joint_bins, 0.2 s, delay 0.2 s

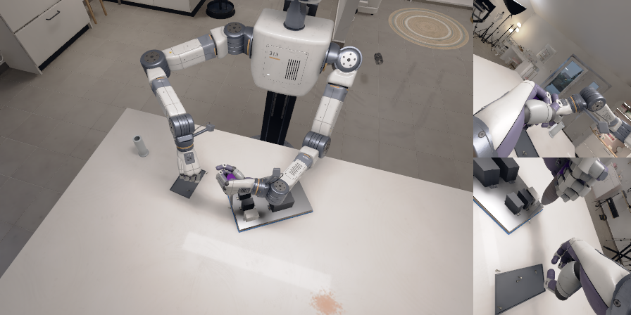R joints 80 51 -85 97 73 -63 4, 590 -230 890, -5 -23 -97, 74 65 -19, 4, tips 18 33 106, 18 61 108, 6 43 74, -10 40 66, -21 39 59. L joints 40 -1 -22 66 106 -61 3, 591 -116 1002, -49 -87 4, -86 47 -20, 0, tips 37 -65 102, 20 -36 71, 5 -34 71, -9 -29 69, -21 -28 69. Torso joints 652. Base. Camera 1045 81 1784, -54 -16 -83, -30 95 2

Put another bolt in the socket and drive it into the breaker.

128 128 128 128 128 128 128 9 128 128 128 128 128 128 128 128 128 128 128 128 128 128 128 128 130 122 125 136 131 122 0 128 128 128 128 128 128 128 128 128 128 128 128 128 128 128 128 128 128 128
